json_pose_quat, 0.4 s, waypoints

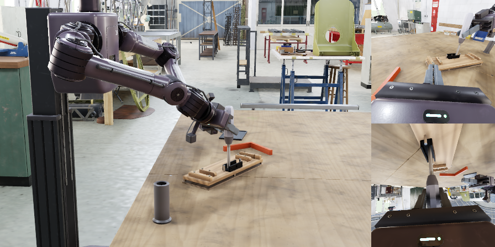R 552 -199 913, 55 65 -53, -77 64 -1, 29. L 538 37 850, 57 -80 -18, -81 -58 0, 2. Base. Camera 560 -1653 1265, -10 97 -22, 99 10 0
{"right": {"position": [0.552, -0.199, 0.913], "rotation": [0.441, -0.371, 0.792, 0.202], "gripper": 0.029}, "left": {"position": [0.538, 0.037, 0.850], "rotation": [0.291, 0.685, -0.351, 0.568], "gripper": 0.002}, "base": [0.000, 0.000, 0.000]}

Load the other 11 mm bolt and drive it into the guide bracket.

{"right": {"position": [0.557, -0.192, 0.912], "rotation": [0.412, -0.377, 0.807, 0.190], "gripper": 0.000}, "left": {"position": [0.539, 0.037, 0.850], "rotation": [0.290, 0.687, -0.350, 0.566], "gripper": 0.000}}
